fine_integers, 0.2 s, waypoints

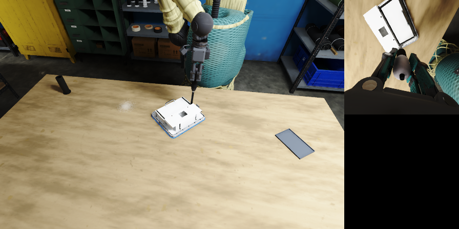R 513 103 225, 5 0 -100, -93 -37 -4, 32. Base. Camera 1216 382 750, -59 -34 -73, -50 87 -1
51299,10303,22491,-25811,17457,-621,3216,0,0,0

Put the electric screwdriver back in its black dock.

51299,10303,20491,-25930,17536,-466,0,1,0,-2
